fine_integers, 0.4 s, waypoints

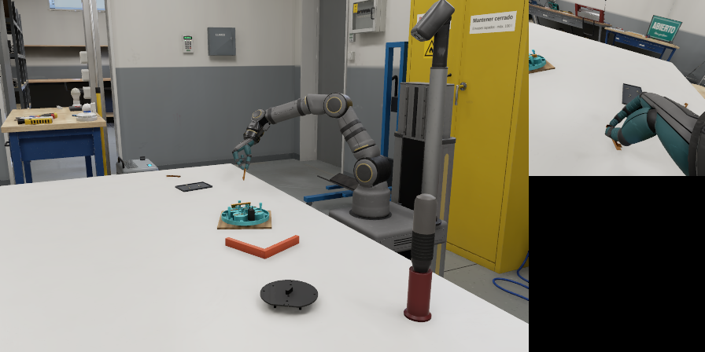R 435 -270 66, 2 51 -86, 99 -12 -5, 0, tips 13 32 104, 14 47 104, 6 38 54. Base. Camera 1070 1349 448, -39 -89 -23, -91 41 -1
43477,-26986,6608,-20413,-17799,-5095,0,1337,3235,10375,1368,4681,10422,561,3778,5439,0,0,0

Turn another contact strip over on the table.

43539,-27110,6241,-17869,-15749,-8259,0,1298,3568,10268,1420,4353,10309,559,3783,5434,2,-47,0
